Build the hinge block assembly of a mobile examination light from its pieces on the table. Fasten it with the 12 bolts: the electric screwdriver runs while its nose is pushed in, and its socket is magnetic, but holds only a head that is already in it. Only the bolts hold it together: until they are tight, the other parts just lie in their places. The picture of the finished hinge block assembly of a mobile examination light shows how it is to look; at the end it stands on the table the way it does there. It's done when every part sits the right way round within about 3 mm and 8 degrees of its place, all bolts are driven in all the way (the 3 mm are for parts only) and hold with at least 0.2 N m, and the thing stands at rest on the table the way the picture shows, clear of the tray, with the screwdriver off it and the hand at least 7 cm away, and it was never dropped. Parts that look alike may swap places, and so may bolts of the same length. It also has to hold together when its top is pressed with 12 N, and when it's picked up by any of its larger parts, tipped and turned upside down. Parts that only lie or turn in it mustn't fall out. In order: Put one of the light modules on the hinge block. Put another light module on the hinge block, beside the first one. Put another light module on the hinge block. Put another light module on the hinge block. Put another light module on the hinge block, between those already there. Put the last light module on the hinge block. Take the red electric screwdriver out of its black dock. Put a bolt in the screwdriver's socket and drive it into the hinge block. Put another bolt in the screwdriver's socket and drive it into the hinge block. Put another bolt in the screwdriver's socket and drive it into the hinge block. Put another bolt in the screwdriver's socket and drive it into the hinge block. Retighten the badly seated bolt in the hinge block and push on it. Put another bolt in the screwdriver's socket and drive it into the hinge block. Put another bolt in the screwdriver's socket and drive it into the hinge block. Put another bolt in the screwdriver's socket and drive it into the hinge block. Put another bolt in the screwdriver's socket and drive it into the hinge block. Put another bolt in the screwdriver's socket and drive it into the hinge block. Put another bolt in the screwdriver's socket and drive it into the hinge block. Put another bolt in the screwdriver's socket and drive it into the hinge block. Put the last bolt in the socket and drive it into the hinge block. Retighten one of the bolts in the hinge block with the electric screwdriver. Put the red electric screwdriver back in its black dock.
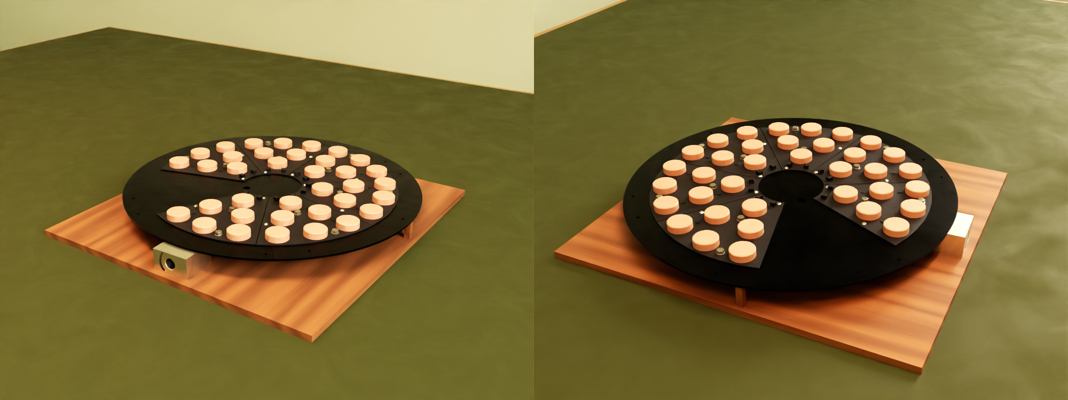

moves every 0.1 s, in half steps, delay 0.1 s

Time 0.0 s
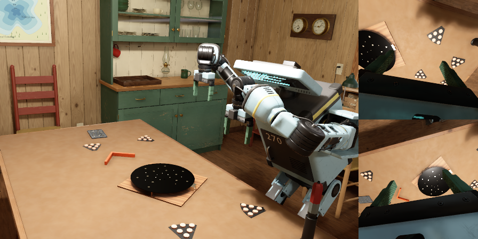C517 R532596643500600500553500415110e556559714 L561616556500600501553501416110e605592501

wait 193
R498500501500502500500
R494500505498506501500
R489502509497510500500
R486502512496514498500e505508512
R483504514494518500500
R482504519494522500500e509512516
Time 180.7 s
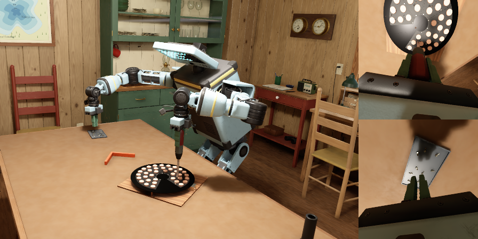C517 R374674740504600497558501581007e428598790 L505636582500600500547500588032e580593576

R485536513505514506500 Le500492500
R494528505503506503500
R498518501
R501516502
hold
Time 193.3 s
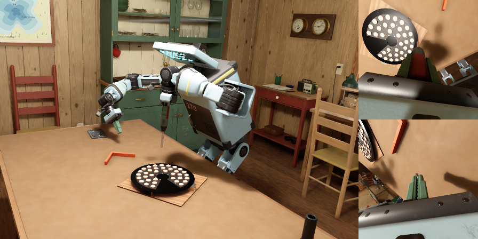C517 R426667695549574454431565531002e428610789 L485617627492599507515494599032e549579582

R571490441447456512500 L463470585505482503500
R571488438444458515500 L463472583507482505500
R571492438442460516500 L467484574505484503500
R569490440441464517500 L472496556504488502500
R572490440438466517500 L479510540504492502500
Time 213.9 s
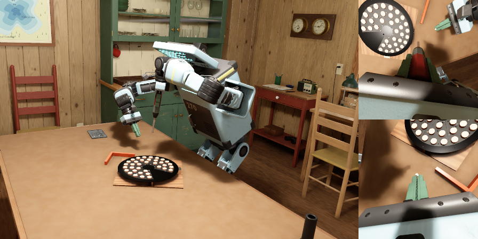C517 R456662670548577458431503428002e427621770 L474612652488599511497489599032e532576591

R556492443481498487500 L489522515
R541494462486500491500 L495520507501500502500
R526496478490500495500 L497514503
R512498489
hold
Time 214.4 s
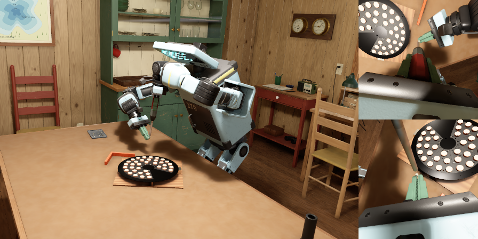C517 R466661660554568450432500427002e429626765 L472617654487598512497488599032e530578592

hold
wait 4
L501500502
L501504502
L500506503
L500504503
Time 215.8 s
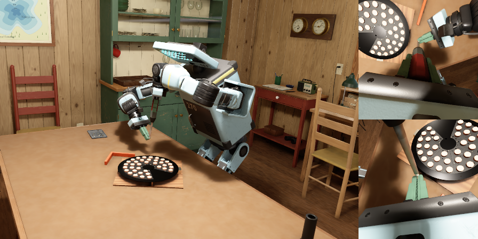C517 R466661660553568450432500427002e429626765 L472619654487598512497488599032e530579592

hold
hold
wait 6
L501500502
L500500503497500500500
R500500500 L498500504
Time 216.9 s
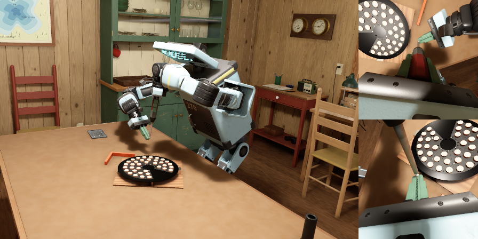C517 R466661660554568450432500427002e429626765 L472618654487598512496488599032e530579592

L495500504
L495500504
L497500503500502500500
L498500501498518501500
L498500501495538504500
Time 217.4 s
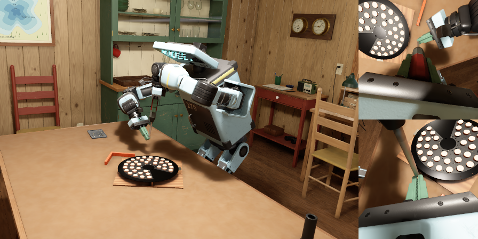C517 R466661660554568450432500427002e429626765 L471619655488599511499489599032e528579593

L498500501494554508500
L500502500494562508500
L500500500492564509500
R500498500 L500500500492564509500
L500500500492566509500
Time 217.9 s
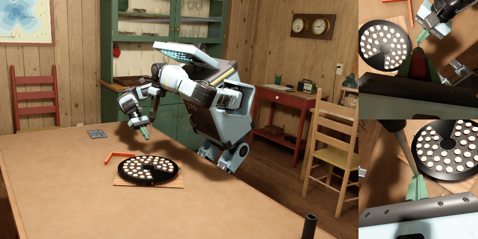C517 R466661660554568450432500427001e429626765 L471619655487599511551497586032e527582593

L500500500491564508500e502506499
Re500500500 L500500500492558507500
L501498502495548507500e499506498
L500496500497530505500
hold
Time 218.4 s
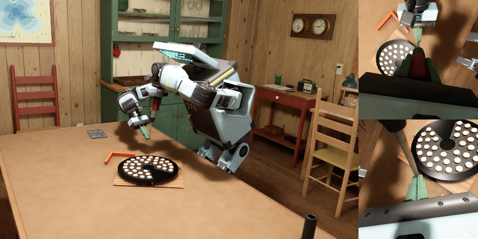C517 R466660660553568450432499427001e429626765 L472619655487598511587506548032e527584592

L498498501
hold
hold
hold
hold
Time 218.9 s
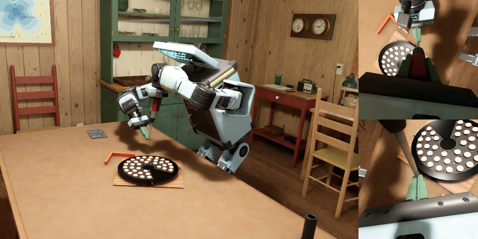C517 R466661661554568450432500427001e429626765 L471619655487599511588506546032e527584593

hold
hold
hold
hold
hold
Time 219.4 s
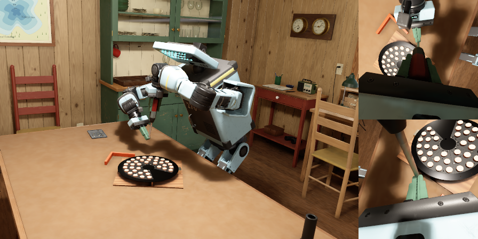C517 R466661660554568450432500427001e429626765 L471619655487599511588506547032e527584593

hold
hold
hold
hold
R502502499500500500514
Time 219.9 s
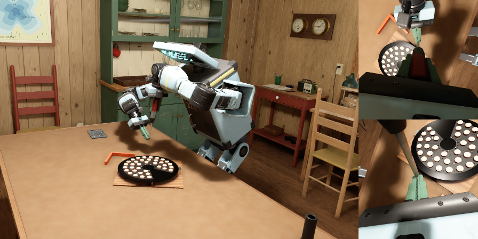C517 R466661661554568450432500427002e429626765 L471619655487599511588506547032e527584593

R502502499500500500507
hold
hold
hold
hold
L502496499
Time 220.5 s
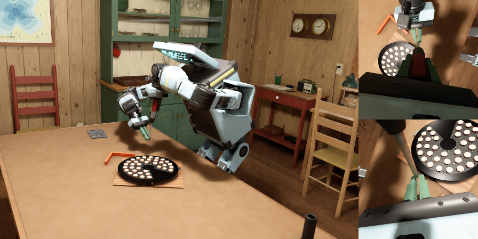C517 R466661660554568450432500427007e429626765 L471619655487598512588506547032e527584592

L502492499
L502486499
L502480499
R495500504503502500500 L504478499
R486502512509506498500 L504482499
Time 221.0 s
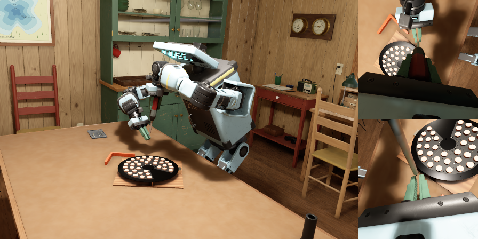C517 R465661661553568450431500427007e429626765 L472616655487598512588506547032e528583593

R473504524516514497500 L503488495
R453506538526524493500 L507498486500496500500
R436508551536534493500 L516504470499490498500
R421512558542542493500 L527510452499486496500
R415514564543546494500 L537514436499480493500
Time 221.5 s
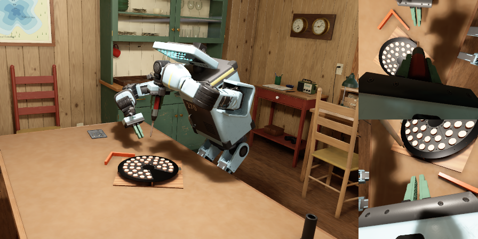C517 R451663672546578457416522451007e427620773 L475616649488599510585505552032e533583589

R415514566543548494500 L545518421498476491500e566510463
R413512568541550496500 L550520414498474491500
R413512568540552497500 L548522413496474493500
R414516569538554498500 L550522411496474493500
R413512568535554501500 L548518413496472493500
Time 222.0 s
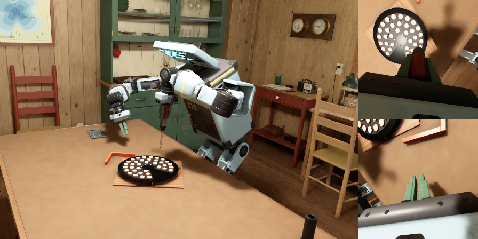C517 R427667691532590470407535507007e427612782 L488622625493600506570501571032e553588580

R413512568535556504500e500474521 L548518413496472493500e576510484
R415510566531556505500 L547520414496474493500
R413508568529558506500 L545522418496476493500
R413508568529558509500 L540526430496478495500
R413510568526558512500 L529530448497484497500
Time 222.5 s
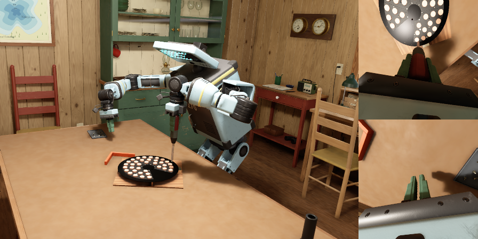C517 R403670710515598486426521564007e428607787 L501629602498600501551500586032e572592576

R416512568523558512500 L518532466497490497500
R422518563520554511500 L510528481499494498500
R436528551516544512500 L505520493
R453536538511534509500e497502497 L500512500
R470540523505520506500 Le500496500
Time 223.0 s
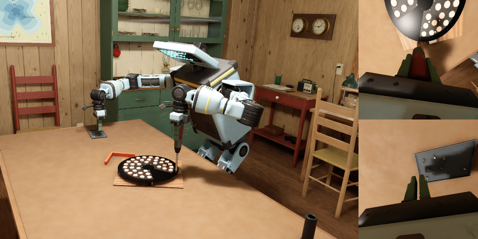C517 R384676726502600499462502592007e428607788 L504636597499600500546500589032e576595576

R485534510504510505500
R495524504
R501520502
hold
R500500500
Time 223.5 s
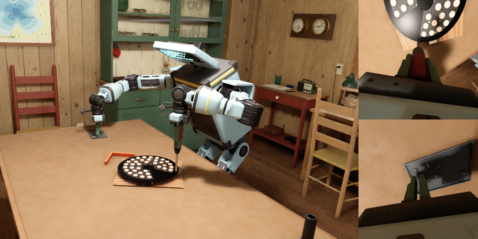C517 R382682727500600501466500594007e428608786 L503636597499600500546500589032e577594576

hold
hold
hold
hold
hold
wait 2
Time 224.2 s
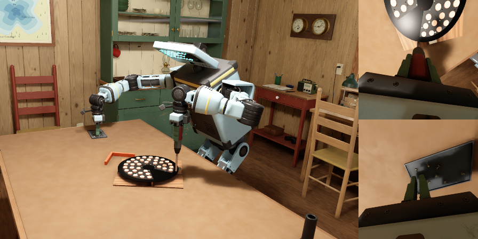C517 R382682727500600501466500594007e428608787 L503636597499600500546500589032e577594576

hold
hold
hold
hold
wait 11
L500494500
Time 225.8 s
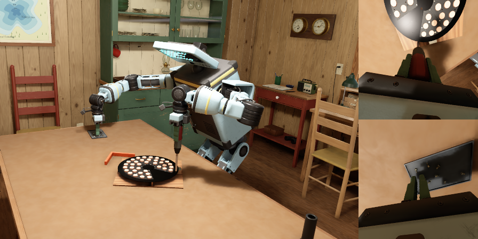C517 R382682727500600501466500594007e428608787 L503636597499600500546500589032e577594576

L500488500
L501482502
L501480502
L498478501
L489478509
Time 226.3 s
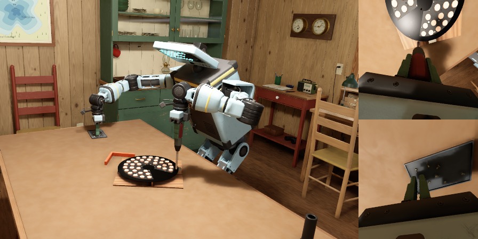C517 R382682727500600501466500594007e428608787 L503632598499600500546500589032e576593576

L479482521
L462486536
L450492549
L447502552
L450512549e437494510
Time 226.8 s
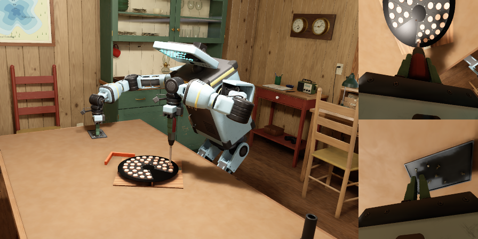C517 R382682727500600501466500594007e428608787 L493630608499600500546500589032e562592577

L462520536
L477522523
L489520509500500500500
L498516501
L500508500
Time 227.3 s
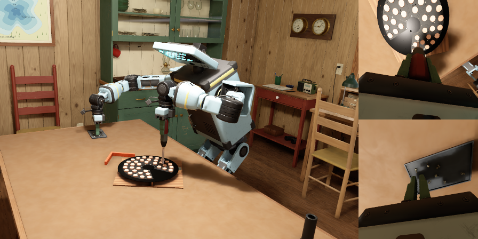C517 R382682727500600501466500594007e427609787 L487636613500600500546500589032e555593579

hold
hold
hold
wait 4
L501498502
L501502502
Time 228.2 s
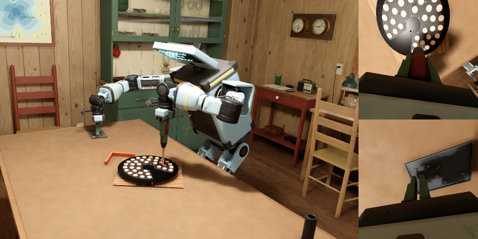C517 R382682727500600501466500594007e427609787 L487636613500600500546500589032e555593579

L500504500
L500506500
L501508502
L501508502
L500498500
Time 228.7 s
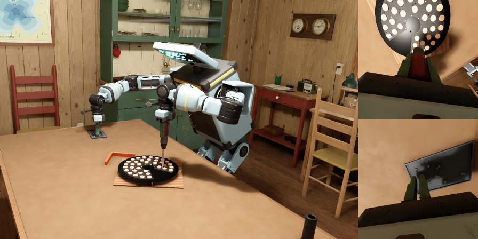C517 R382682727500600501466500594007e427609787 L487638614499600500546500589032e555594578

hold
hold
hold
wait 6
L503498500
hold
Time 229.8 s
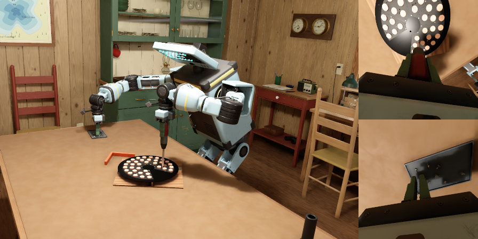C517 R382682727500600501466500594007e427609787 L487638613500600500546500589032e555594578

L503500497
hold
hold
hold
L500502500
L498504501
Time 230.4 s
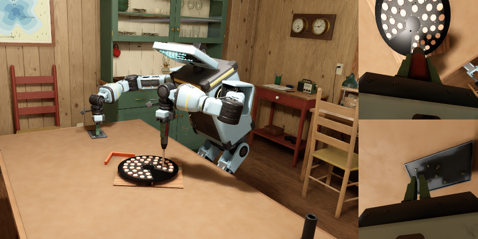C517 R382682727500600501466500594007e427609787 L488638613499600500546500589032e556594578

hold
L498504501
hold
L498504501500500500500
hold
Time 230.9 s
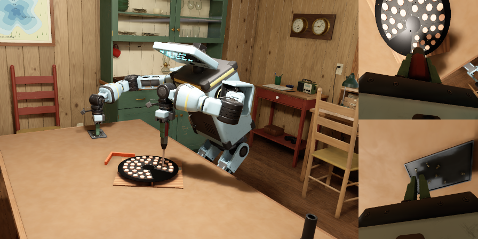C517 R382682727500600501466500594007e427609787 L487638613500600500546500589032e555594578

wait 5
L500500500
L498498501
L498498501
L498498504
hold
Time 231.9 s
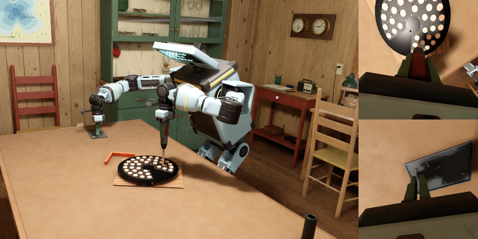C517 R382682727500600501466500594007e427609787 L487638614500600500546500589032e555594579

L500500500
L502500499
L503500497
L505500496
hold
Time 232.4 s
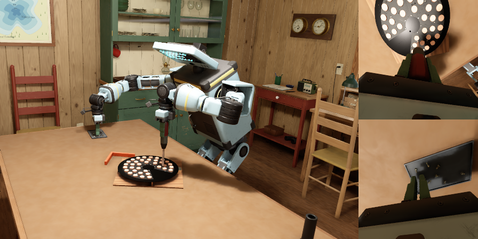C517 R382682727500600501466500594007e427609787 L487638614500600500546500589032e555594578

L503500497
L500500497
L499500498
L496500501
L494500502
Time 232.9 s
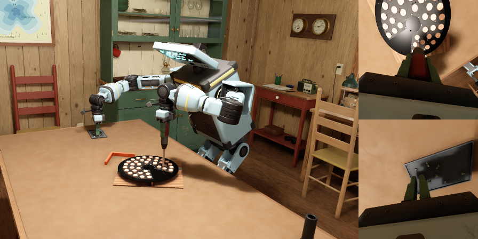C517 R382682727500600501466500594007e427609787 L488638613500600500546500589032e555594578

L494500502
L494500502
L497500503
L501502502
L503502500
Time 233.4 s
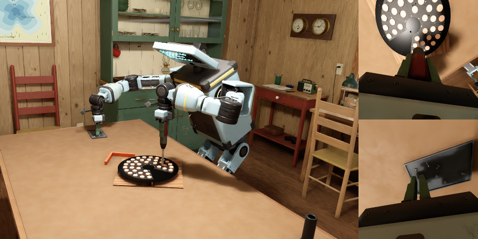C517 R382682727500600501466500594007e427609787 L487638614500600500546500589032e554594579

L504504499
hold
L502504499
hold
hold
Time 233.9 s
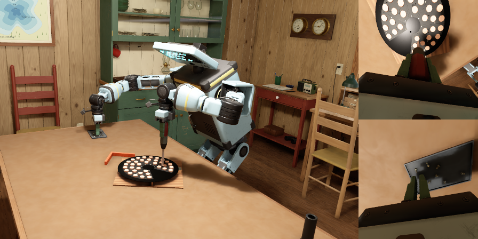C517 R382682727500600501466500594007e427609787 L487638613499600500546500589032e555594578

hold
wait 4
L503500500
L501498502
L501498502
L500498503
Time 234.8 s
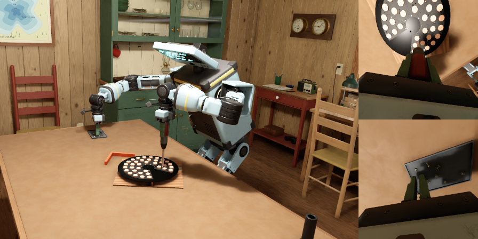C517 R382682727500600501466500594007e427609787 L487638614500600500546500589032e555594578

hold
L501500502
L502500499
L503500497
L503500497
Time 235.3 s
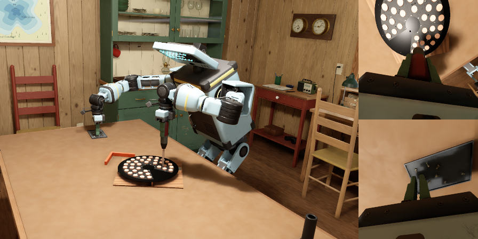C517 R382682727500600501466500594007e427609787 L487638614500600500546500589032e555594578

L503500497
L503500497
hold
L499500498
L497500497
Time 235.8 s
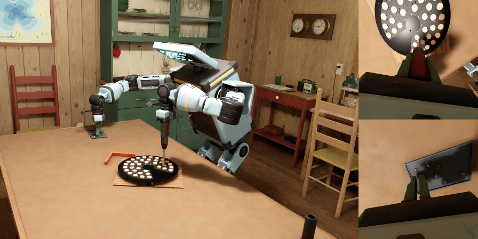C517 R382682727500600501466500594007e427609787 L488638613500600500546500589032e556594578

L496500498
L494500500
L494500502
L495500504
hold
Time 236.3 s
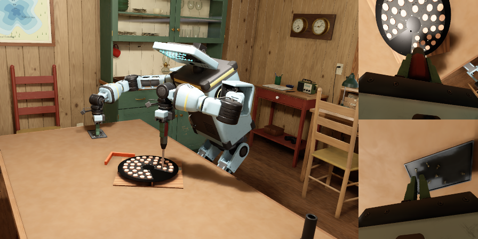C517 R382682727500600501466500594007e427609787 L487638613500600500546500589032e554594579

hold
L501502502
L503502500
L503504500
L503506500
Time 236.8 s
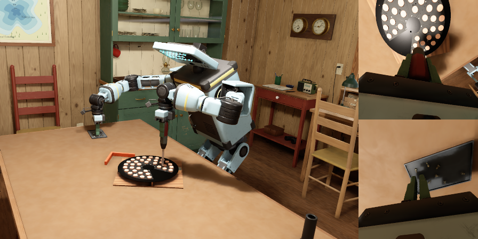C517 R382682727500600501466500594007e427609787 L487638613499600500546501589032e555594578

L503504500
hold
hold
hold
hold
hold
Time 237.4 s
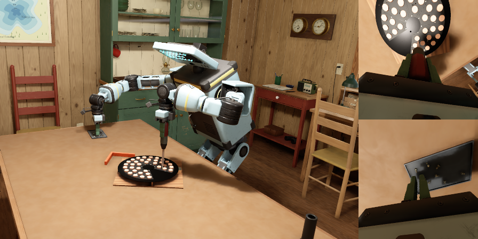C517 R382682727500600501466500594007e427609787 L487638613499600500546501589032e555594578

hold
hold
hold
L500500500
L500498500
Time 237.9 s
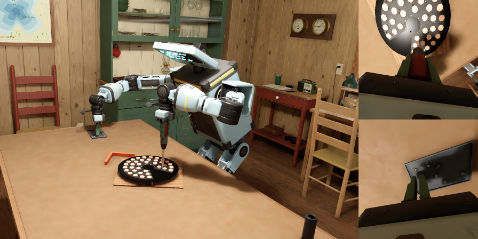C517 R382682727500600501466500594007e427609787 L487638613499600500546501589032e555594578

L499498498
L499498498
hold
L500500500
L501500502
